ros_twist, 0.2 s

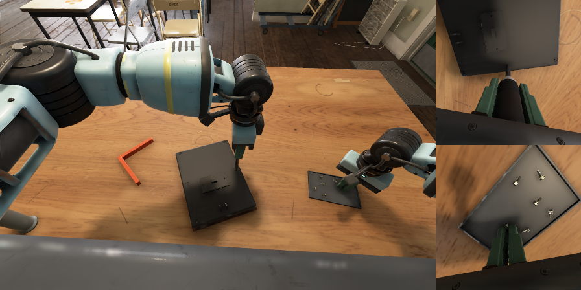R 437 -378 15, 0 0 -100, 69 73 -1, 4. L 470 -38 149, 0 0 -100, 100 1 0, 31. Base. Head 3 54. Camera 180 4 557, 59 3 -81, 5 -100 0

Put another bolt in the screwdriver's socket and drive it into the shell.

right_twist: {linear: {x: 0.000, y: 0.000, z: 0.000}, angular: {x: -0.01, y: 0.01, z: -0.01}}
right_gripper: {position: 0.007}
left_twist: {linear: {x: -0.007, y: -0.004, z: -0.003}, angular: {x: 0.00, y: 0.00, z: 0.00}}
left_gripper: {position: 0.001}
cmd_vel: {linear: {x: 0.000, y: 0.000}, angular: {z: 0.00}}
head: {pan: 0.00, tilt: 0.00}
